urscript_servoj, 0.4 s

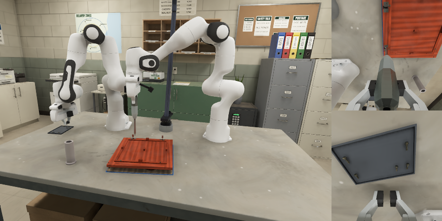R joints -37 8 -24 164 18 14 -162, 201 -659 58, -2 8 -100, -99 10 3, 11. L joints 21 3 44 125 -3 52 -13, 294 -126 269, 0 0 -100, 98 18 0, 34. Camera 1290 263 494, -95 -20 -25, -21 98 3
servoj([-0.6382, 0.1318, -0.4175, 2.8649, 0.3146, 0.2459, -2.8291]) # right
rq_move(219) # right
servoj([0.3666, 0.0603, 0.7625, 2.1872, -0.0579, 0.9052, -0.2313]) # left
rq_move(146) # left

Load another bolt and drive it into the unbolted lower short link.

servoj([-0.8589, 0.1904, -0.2288, 2.8790, 0.4651, 0.0884, -3.1378]) # right
servoj([0.3667, 0.0589, 0.7628, 2.1849, -0.0571, 0.9091, -0.2322]) # left
rq_move(255) # left
